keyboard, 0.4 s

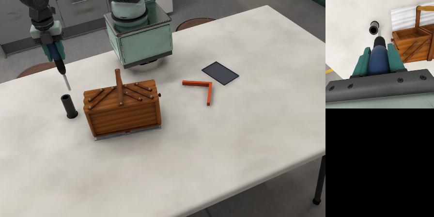R -431 623 923, 0 100 0, 99 0 17, 34. Camera 920, -5 70 71, 100 8 0

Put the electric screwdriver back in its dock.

> a22 f16 s7 x33
